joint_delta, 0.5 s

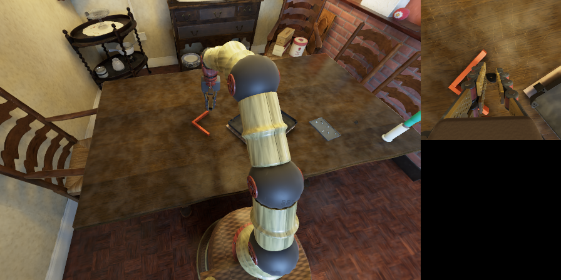R joints -1 32 14 72 0 61 12, 734 17 849, 2 -1 -100, -17 -98 1, 18. Torso joints 37. Base. Camera 50 176 1518, 56 -13 -82, -22 -97 0

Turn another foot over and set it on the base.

R554331560687489395306490 B500500500
